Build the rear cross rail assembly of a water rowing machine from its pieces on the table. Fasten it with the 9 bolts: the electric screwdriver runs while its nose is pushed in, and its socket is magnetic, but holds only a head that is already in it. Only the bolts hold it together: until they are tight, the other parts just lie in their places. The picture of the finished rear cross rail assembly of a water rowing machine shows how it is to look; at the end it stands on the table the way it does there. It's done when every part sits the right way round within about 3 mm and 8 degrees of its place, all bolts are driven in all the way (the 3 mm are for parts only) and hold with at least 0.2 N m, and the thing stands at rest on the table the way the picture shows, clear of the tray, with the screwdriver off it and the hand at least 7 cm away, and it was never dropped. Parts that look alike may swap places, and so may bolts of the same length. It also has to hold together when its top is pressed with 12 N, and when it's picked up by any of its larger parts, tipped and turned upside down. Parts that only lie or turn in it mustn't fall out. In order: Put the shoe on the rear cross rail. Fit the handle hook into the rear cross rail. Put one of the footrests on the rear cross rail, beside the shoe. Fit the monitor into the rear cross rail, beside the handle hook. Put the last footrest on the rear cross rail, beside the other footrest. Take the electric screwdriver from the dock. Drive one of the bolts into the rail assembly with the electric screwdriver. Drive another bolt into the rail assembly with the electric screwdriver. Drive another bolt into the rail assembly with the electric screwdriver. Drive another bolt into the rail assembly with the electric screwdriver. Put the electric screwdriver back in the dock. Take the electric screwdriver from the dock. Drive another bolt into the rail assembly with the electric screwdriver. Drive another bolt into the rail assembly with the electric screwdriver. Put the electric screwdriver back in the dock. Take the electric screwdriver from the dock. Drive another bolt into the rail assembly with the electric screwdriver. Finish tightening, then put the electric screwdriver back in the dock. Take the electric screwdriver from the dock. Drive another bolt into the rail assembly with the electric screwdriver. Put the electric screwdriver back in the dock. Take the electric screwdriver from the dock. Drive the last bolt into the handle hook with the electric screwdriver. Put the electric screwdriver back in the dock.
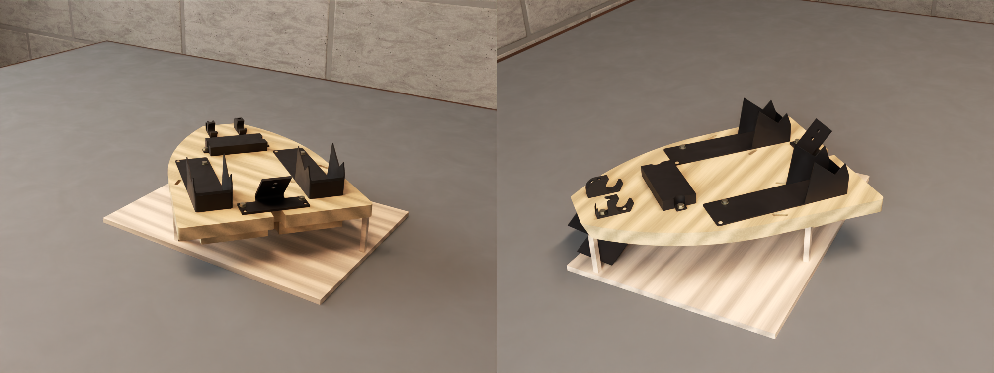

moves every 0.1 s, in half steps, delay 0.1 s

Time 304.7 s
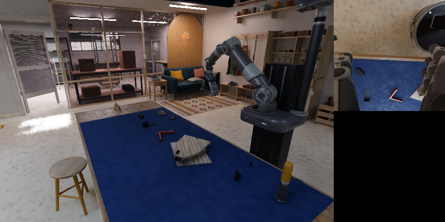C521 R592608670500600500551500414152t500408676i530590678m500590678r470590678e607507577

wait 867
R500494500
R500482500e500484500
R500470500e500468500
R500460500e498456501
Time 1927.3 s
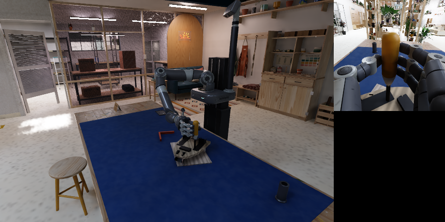C521 R541630509551498414414500449028t500474675i530525677m500525678r470525678e483561635

R500508500
R500510500
hold
Rt500521492i500486495m500485495r500486496
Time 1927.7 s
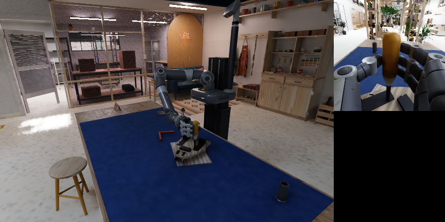C521 R541630509551498414414500449013t500484671i530520676m500520676r470521677e483561634

Rt500515494i500490497m500489497r500488496
Rt500509498i500493499m500493499r500491498
R498504501i500495500r500491497
Rt500507498i500496500m500493499r500491498
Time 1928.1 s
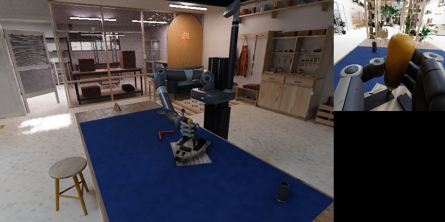C521 R541631509551498414414500449000t500494668i530509673m500513675r470513675e483562634

Rt500509497i500496500m500492498r500491498
R501502502500500500500t500509496i500496500m500490497
Rt500510496r500493499
R498500501t500510496i500497500m500489497e497546544
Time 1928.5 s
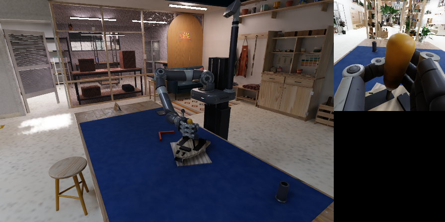C521 R541631509551498414414500449000t500496669i530505673m500513676r470509675e482562635

Rt500511495m500488496r500493498
Rt500511495i500497500m500487496
Rt500512494r500494498
R502502499t500511495i500497500m500485496r500495499
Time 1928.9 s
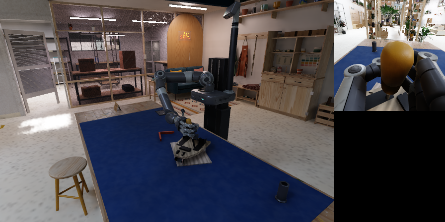C521 R541631509551498414414500449000t500498669i530503673m500514677r470503673e482568640

R500504500m500484495
R500500500t500511494i500498499
Rt500513494i500497499m500483494r500497500
Rt500513493
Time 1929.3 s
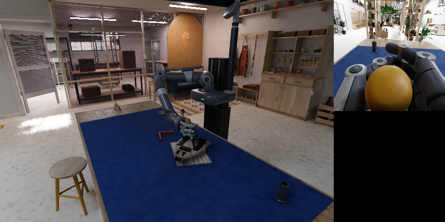C521 R541632509551498414414500449000t500498670i530500673m500514678r470499673e482568640

Rm500482494
Rt500513493i500498500m500481493r500498499
hold
Rt500514493
Rt500514492i500499500m500480493r500499500
Ri500499500r500499500
Rt500514492i500499500m500479492r500499500
Ri500499500r500499500
Rm500479492r500499500
